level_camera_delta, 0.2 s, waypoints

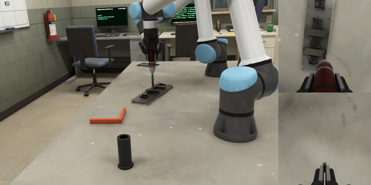R 91 361 1830, 31 88 -35, -95 30 -7, 2. L 54 275 1467, 0 100 1, -94 0 35, 36. Camera 463, -2 31 95, 100 5 0

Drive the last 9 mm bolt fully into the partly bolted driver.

R504500445486490498499 L500503500500500500491
